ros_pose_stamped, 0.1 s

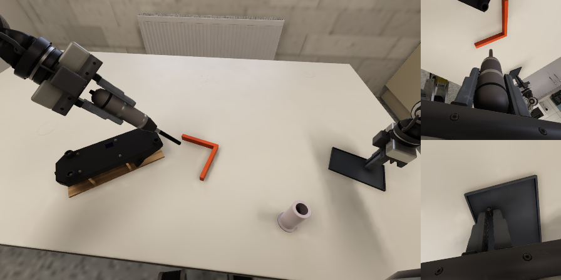R 362 -526 18, 0 0 -100, -79 61 0, 9. L 418 140 243, 1 -63 -78, 58 -63 51, 35. Base. Head -6 50. Camera 117 -8 487, 64 -7 -77, -10 -99 0
right_pose: {position: {x: 0.3623, y: -0.5255, z: 0.0182}, orientation: {x: -0.443, y: 0.896, z: 0.001, w: 0.002}}
right_gripper: {position: 0.0094}
left_pose: {position: {x: 0.4180, y: 0.1402, z: 0.2425}, orientation: {x: 0.897, y: 0.292, z: -0.095, w: 0.318}}
left_gripper: {position: 0.0348}
base: {forward: 0.0000, left: 0.0000, turn_left: 0.000}
head: {pan: -0.104, tilt: 0.873}

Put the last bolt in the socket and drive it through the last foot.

right_pose: {position: {x: 0.3623, y: -0.5252, z: 0.0134}, orientation: {x: -0.444, y: 0.896, z: 0.001, w: 0.002}}
right_gripper: {position: 0.0097}
left_pose: {position: {x: 0.4178, y: 0.1402, z: 0.2436}, orientation: {x: 0.897, y: 0.292, z: -0.096, w: 0.319}}
left_gripper: {position: 0.0251}
base: {forward: -0.0001, left: 0.0000, turn_left: 0.000}
